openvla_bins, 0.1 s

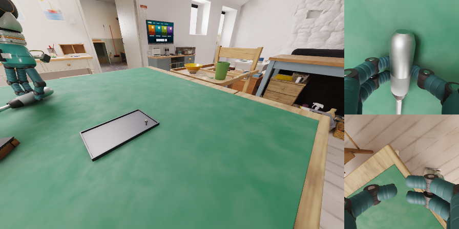R 402 -108 193, 0 84 55, 12 54 -83, 10, tips 0 -14 130, 12 13 131, -12 13 131. L -461 -64 383, -4 92 39, 97 13 -20, 23, tips 0 19 144, 12 -20 146, -12 -21 146. Base. Camera 176, 0 -84 -54

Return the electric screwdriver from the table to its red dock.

128 128 128 128 128 128 21 128 128 128 128 128 128 128 128 128 128 124 126 128 128 128 16 128 128 128 128 128 128 128 128 128 128 128 128
